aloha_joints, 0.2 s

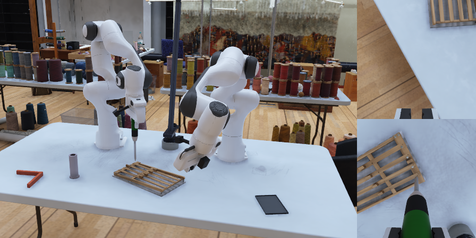R joints 39 -24 6 159 3 45 -85, 324 -105 236, 1 0 -100, -80 -60 0, 32. L joints -3 34 9 86 18 72 58, 720 247 221, -21 -36 -91, -87 49 0, 12. Camera 1976 465 808, -93 -20 -30, -21 98 2
[-0.056, 0.595, 0.159, 1.507, 0.315, 1.250, 1.006, 0.15, 0.674, -0.414, 0.106, 2.768, 0.046, 0.784, -1.479, 0.41]

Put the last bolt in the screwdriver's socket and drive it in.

[-0.018, 0.566, 0.097, 1.502, 0.186, 1.199, 1.032, 0.15, 0.675, -0.405, 0.107, 2.772, 0.047, 0.774, -1.480, 0.00]
